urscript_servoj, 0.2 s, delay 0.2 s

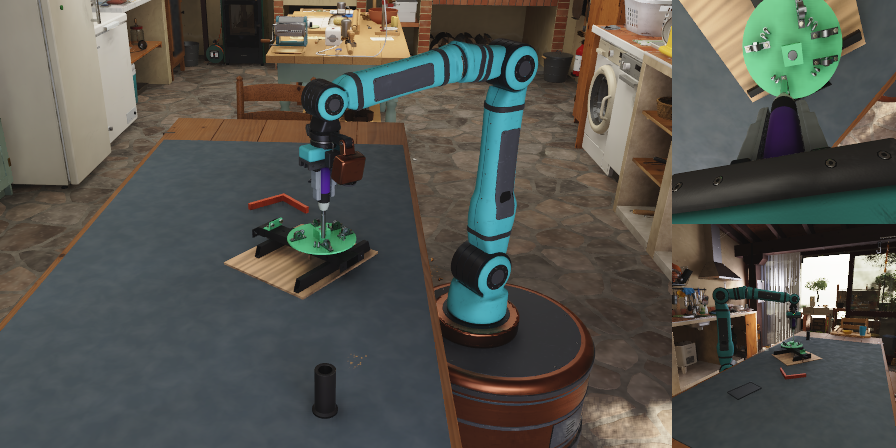R joints -34 -6 103 0 83 -96, 503 303 226, 0 0 -100, -77 -64 -1, 29. Base. Camera 379 1782 846, 6 -90 -43, -100 -7 1
servoj([-0.6007, -0.1028, 1.7998, -0.0025, 1.4418, -1.6679])
rq_move(187)
set_base([0.000, 0.000, 0.0000])

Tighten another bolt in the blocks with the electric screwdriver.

servoj([-0.6583, -0.1046, 1.7965, -0.0016, 1.4491, -1.6106])
rq_move(254)
